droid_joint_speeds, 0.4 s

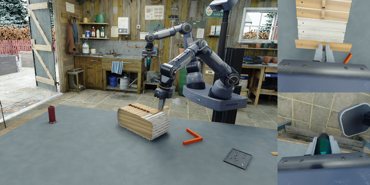R joints -36 20 -49 88 -5 74 96, 454 -302 337, 1 0 -100, -96 28 -1, 31. L joints -13 58 -50 59 33 69 88, 624 283 179, 6 -15 -99, -91 -42 1, 7. Torso joints 533. Base. Camera 1131 1214 567, -35 -89 -28, -93 36 3

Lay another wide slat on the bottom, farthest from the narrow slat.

[0.00, 0.00, 0.00, 0.00, 0.00, 0.00, 0.00, 1.00, 0.01, 0.16, 0.05, -0.18, 0.03, 0.00, 0.13, 1.00, 0.000, 0.000, 0.000, 0.000]
